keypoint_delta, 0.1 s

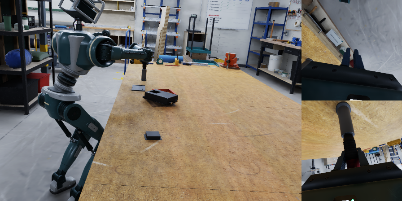R -21 368 2195, 44 62 65, -83 0 56, 33. L -343 369 2205, 0 100 0, -72 0 69, 12. Base. Camera 511, 2 30 95, 100 -6 0

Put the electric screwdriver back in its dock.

R500500500527500481475500516 L500500500 B500500500
